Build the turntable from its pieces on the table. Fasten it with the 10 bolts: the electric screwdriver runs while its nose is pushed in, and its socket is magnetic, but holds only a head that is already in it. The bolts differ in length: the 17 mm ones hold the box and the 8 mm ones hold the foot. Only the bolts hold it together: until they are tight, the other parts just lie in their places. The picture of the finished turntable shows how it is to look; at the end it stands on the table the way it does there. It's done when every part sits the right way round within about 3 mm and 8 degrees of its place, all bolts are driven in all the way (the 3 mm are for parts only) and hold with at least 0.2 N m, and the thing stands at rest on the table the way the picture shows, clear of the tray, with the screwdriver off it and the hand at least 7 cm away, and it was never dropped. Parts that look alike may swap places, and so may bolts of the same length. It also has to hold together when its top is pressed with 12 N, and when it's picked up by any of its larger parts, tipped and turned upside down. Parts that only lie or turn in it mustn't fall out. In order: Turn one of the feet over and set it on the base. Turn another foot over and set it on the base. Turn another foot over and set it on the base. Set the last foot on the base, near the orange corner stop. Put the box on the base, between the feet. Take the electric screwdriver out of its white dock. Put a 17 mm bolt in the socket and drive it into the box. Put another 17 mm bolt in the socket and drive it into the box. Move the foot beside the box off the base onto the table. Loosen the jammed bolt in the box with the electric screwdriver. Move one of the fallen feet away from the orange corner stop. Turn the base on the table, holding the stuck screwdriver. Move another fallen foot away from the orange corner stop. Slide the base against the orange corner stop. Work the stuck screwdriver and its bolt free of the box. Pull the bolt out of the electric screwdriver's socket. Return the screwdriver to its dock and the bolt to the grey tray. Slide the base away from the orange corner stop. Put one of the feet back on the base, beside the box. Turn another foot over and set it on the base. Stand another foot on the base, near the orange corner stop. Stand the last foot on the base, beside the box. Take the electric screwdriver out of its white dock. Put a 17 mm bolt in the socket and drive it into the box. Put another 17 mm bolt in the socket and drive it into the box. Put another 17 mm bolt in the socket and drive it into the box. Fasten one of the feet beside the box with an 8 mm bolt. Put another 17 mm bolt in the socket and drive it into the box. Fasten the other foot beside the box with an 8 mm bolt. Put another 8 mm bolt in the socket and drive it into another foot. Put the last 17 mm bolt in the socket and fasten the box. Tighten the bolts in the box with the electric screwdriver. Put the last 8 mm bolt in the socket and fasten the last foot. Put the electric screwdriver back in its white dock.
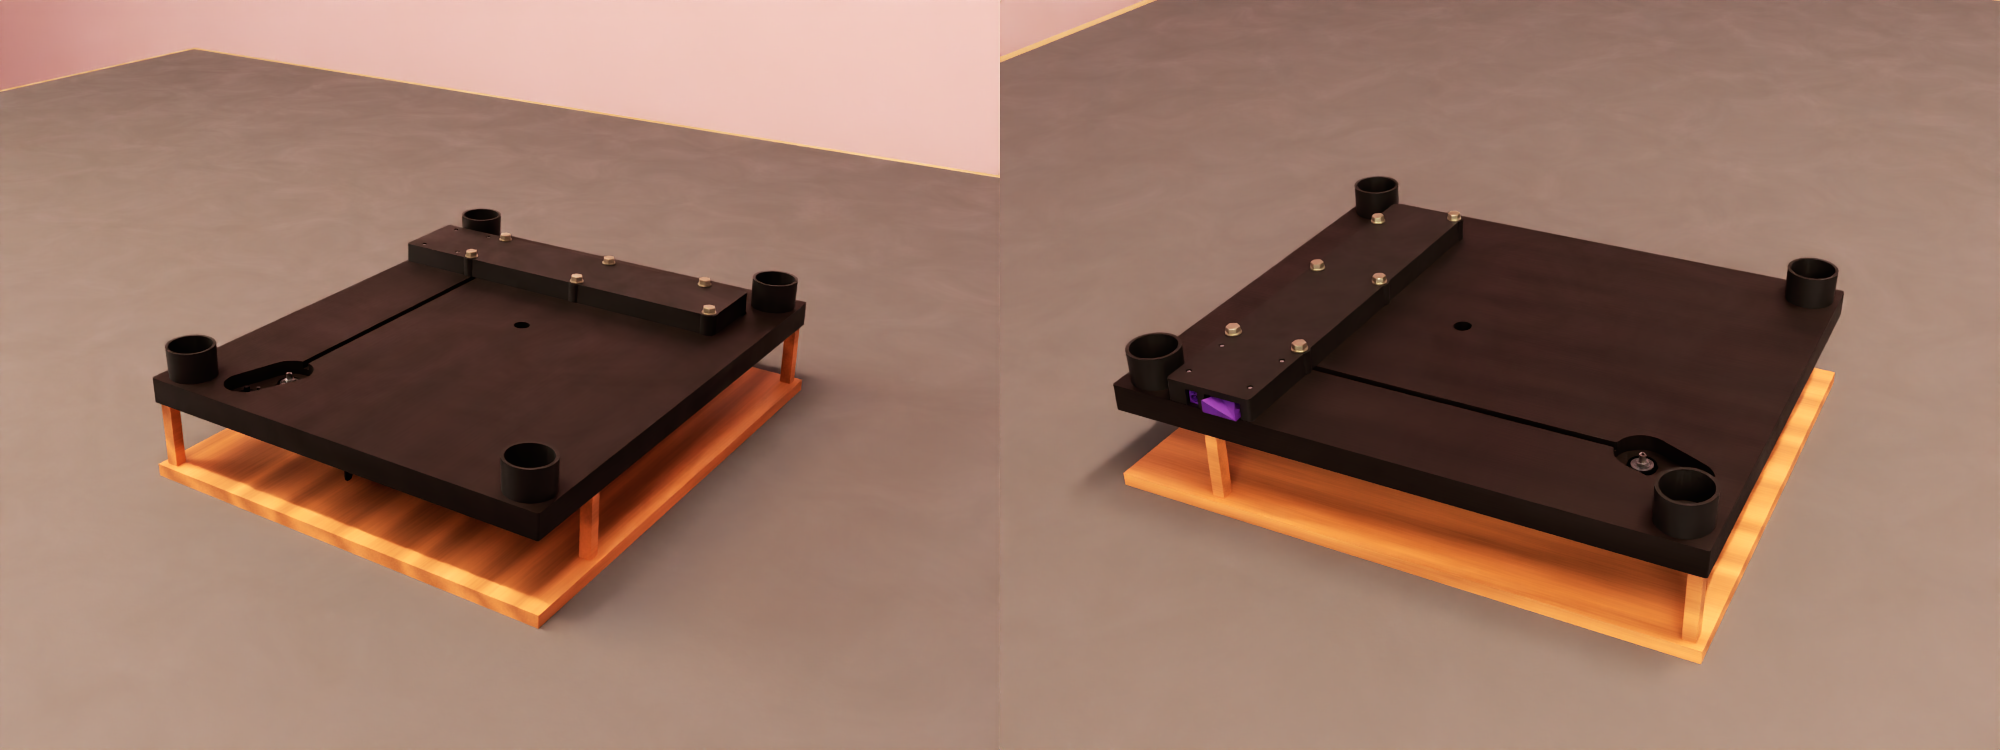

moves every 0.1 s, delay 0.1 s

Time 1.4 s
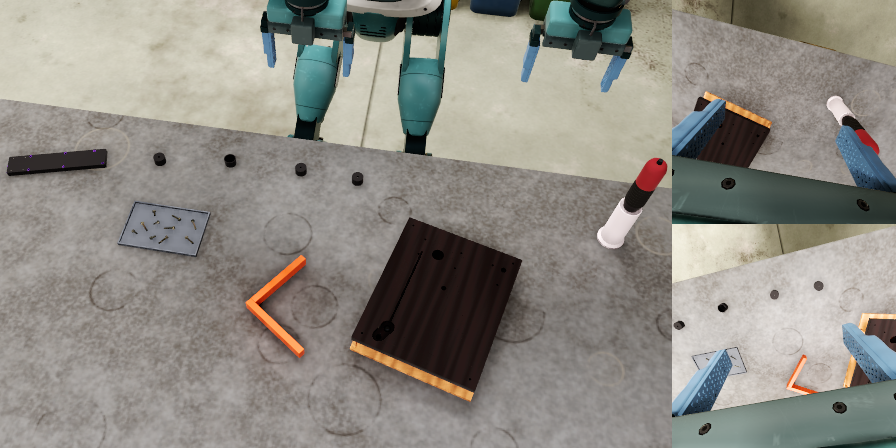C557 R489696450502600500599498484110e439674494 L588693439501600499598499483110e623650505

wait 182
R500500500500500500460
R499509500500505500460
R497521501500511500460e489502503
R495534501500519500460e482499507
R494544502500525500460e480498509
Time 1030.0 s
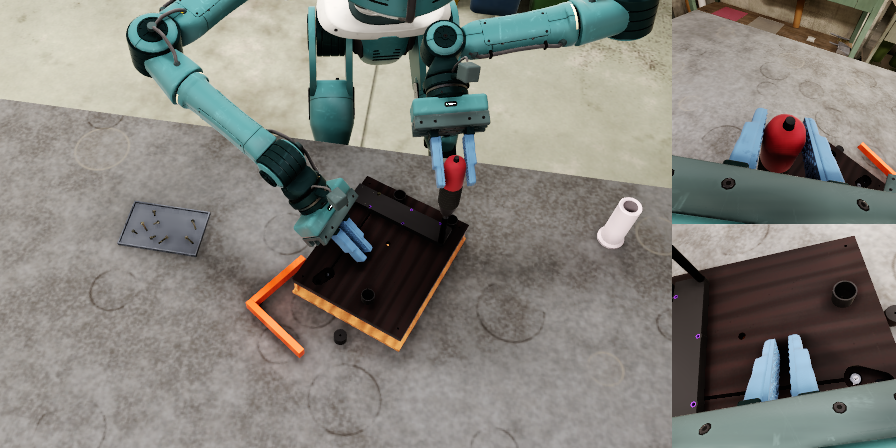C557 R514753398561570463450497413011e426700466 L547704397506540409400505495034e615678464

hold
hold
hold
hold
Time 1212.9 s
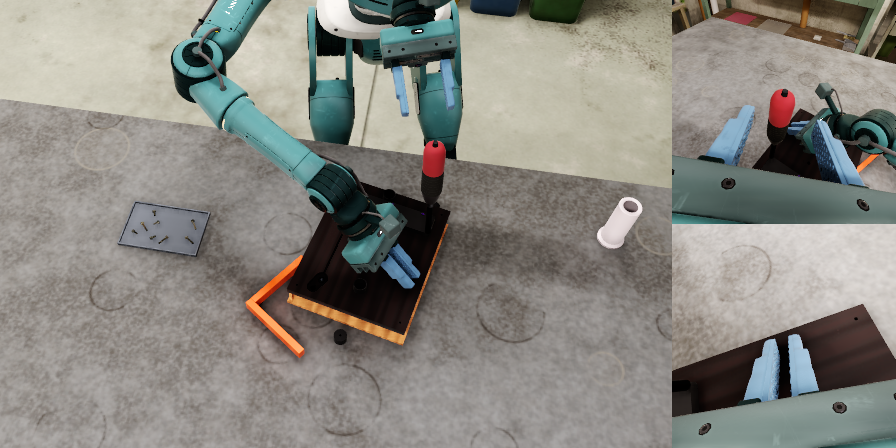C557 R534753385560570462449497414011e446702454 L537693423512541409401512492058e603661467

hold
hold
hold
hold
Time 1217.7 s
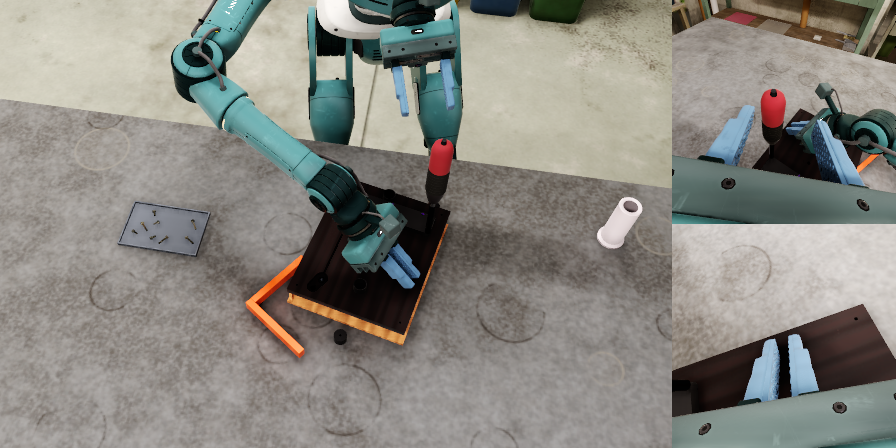C557 R534753385560570462449497414011e446702454 L537693423512541409401512492058e603661467

hold
hold
hold
hold
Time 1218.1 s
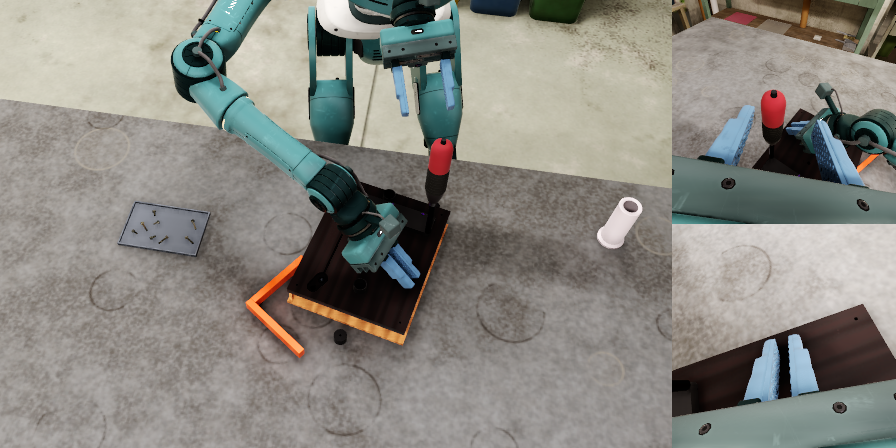C557 R534753385560570462449497414011e446702454 L537693423512541409401512492058e603661467

hold
hold
hold
hold
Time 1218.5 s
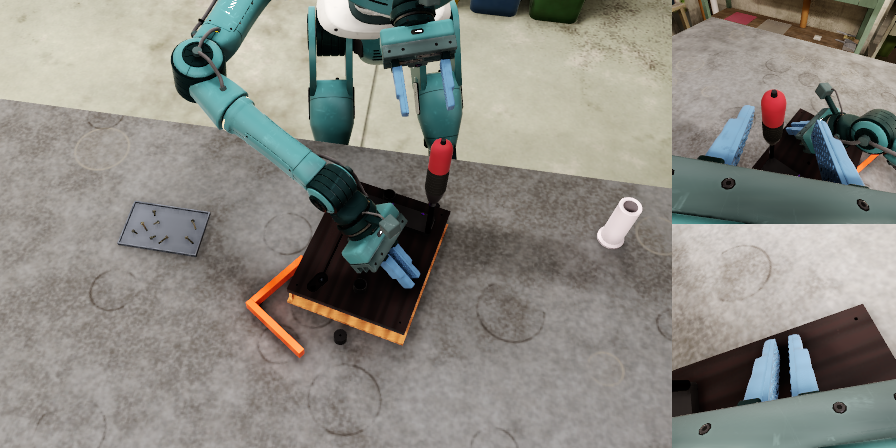C557 R534753385560570462449497414011e446702454 L537693423512541409401512492058e603661467

hold
hold
hold
hold
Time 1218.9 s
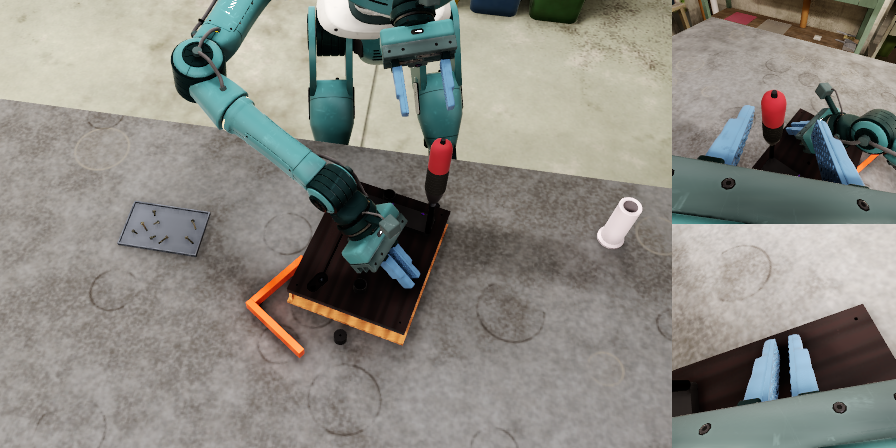C557 R534753385560570462449497414011e446702454 L537693423512541409401512492058e603661467

hold
hold
hold
hold
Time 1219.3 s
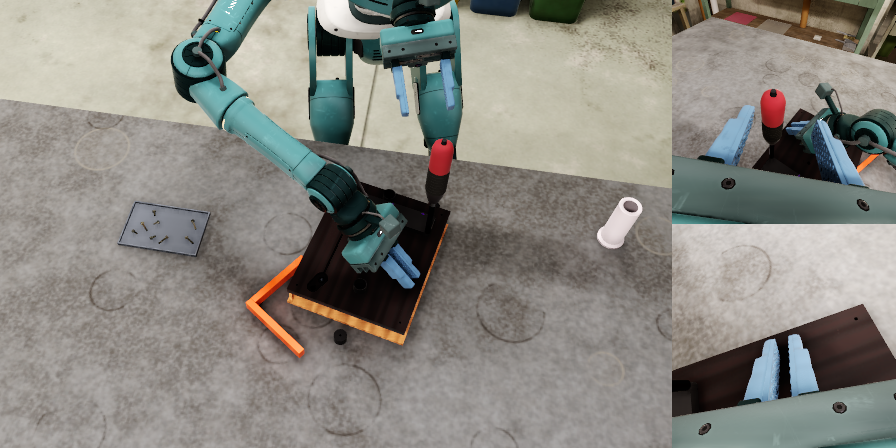C557 R534753385560570462449497414011e446702454 L537693423512541409401512492058e603661467

hold
hold
hold
hold
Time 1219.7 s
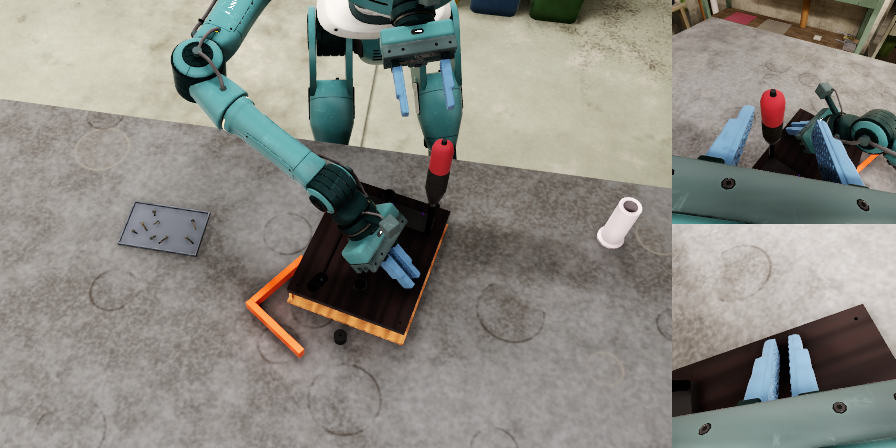C557 R534753385560570462449497414011e446702454 L537693423512541409401512492058e603661467

hold
hold
hold
hold
